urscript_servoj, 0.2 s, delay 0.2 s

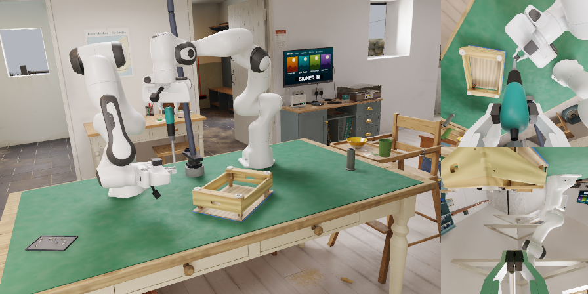R joints -45 11 33 156 75 82 16, 388 -223 178, 0 100 -9, -100 0 0, 2. L joints 20 27 52 80 -21 84 27, 390 -212 417, 0 0 -100, -71 -71 -1, 35. Camera 1746 -580 650, -89 37 -27, 40 91 -6
servoj([-0.7909, 0.1981, 0.5826, 2.7202, 1.3058, 1.4328, 0.2781]) # right
rq_move(250) # right
servoj([0.3545, 0.4703, 0.9148, 1.3942, -0.3730, 1.4581, 0.4743]) # left
rq_move(145) # left

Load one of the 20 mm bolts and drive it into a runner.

rq_move(254) # right
servoj([0.3456, 0.4627, 0.9147, 1.4407, -0.3693, 1.4185, 0.4811]) # left
rq_move(176) # left
